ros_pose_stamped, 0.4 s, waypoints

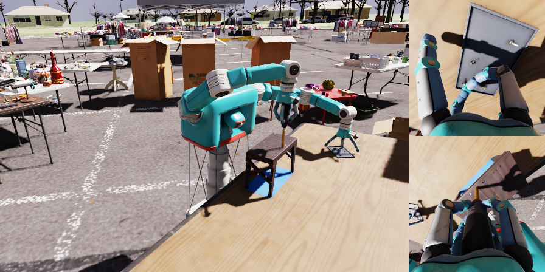R 480 -97 320, 0 -1 -100, -98 -18 0, 28, tips 0 -20 122, 21 0 123, 0 21 122, -20 0 122. L 548 451 18, 0 0 -100, 30 -95 0, 0, tips 0 6 110, 84 0 117, 0 -5 110, -84 0 117. Base. Camera 1070 -1144 722, -67 64 -38, 70 71 -2
right_pose: {position: {x: 0.4805, y: -0.0967, z: 0.3202}, orientation: {x: 0.767, y: -0.641, z: 0.004, w: 0.002}}
right_gripper: {position: 0.0277}
right_thumb: {thumb_x: 0.0000, thumb_y: -0.0204, thumb_z: 0.1223}
right_index: {index_x: 0.0207, index_y: 0.0000, index_z: 0.1231}
right_middle: {middle_x: 0.0000, middle_y: 0.0207, middle_z: 0.1223}
right_ring: {ring_x: -0.0198, ring_y: 0.0000, ring_z: 0.1218}
left_pose: {position: {x: 0.5485, y: 0.4512, z: 0.0178}, orientation: {x: -0.989, y: -0.150, z: 0.000, w: 0.000}}
left_gripper: {position: 0.0000}
left_thumb: {thumb_x: 0.0000, thumb_y: 0.0061, thumb_z: 0.1102}
left_index: {index_x: 0.0845, index_y: 0.0000, index_z: 0.1174}
left_middle: {middle_x: 0.0000, middle_y: -0.0054, middle_z: 0.1098}
left_ring: {ring_x: -0.0840, ring_y: 0.0000, ring_z: 0.1174}
base: {forward: 0.0000, left: 0.0000, turn_left: 0.000}

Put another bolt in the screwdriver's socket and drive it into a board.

right_pose: {position: {x: 0.4807, y: -0.0972, z: 0.3160}, orientation: {x: 0.766, y: -0.643, z: 0.003, w: 0.004}}
right_gripper: {position: 0.0125}
right_thumb: {thumb_x: 0.0010, thumb_y: 0.0035, thumb_z: 0.1083}
right_index: {index_x: -0.0113, index_y: -0.0010, index_z: 0.1031}
right_middle: {middle_x: 0.0020, middle_y: -0.0113, middle_z: 0.1023}
right_ring: {ring_x: 0.0122, ring_y: -0.0010, ring_z: 0.1008}
left_pose: {position: {x: 0.5486, y: 0.4512, z: 0.0177}, orientation: {x: -0.989, y: -0.150, z: 0.000, w: 0.000}}
left_thumb: {thumb_x: 0.0000, thumb_y: 0.0043, thumb_z: 0.1090}
left_index: {index_x: 0.0844, index_y: 0.0000, index_z: 0.1175}
left_middle: {middle_x: 0.0000, middle_y: -0.0024, middle_z: 0.1070}
left_ring: {ring_x: -0.0839, ring_y: 0.0000, ring_z: 0.1175}
